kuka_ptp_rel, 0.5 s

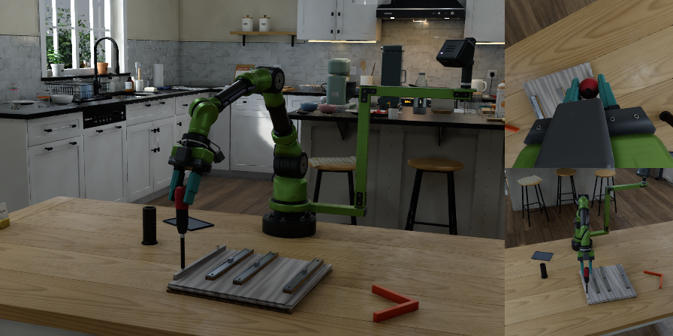R joints 9 27 -5 81 -11 54 -17, 551 -121 975, 42 -9 -90, -22 -98 -1, 34. Camera 1947 514 1327, -93 -31 -18, -31 95 2

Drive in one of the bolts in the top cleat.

PTP_REL {A1 0.00, A2 0.10, A3 0.02, A4 0.18, A5 0.10, A6 -0.33, A7 0.10}
GRIP(0.0)
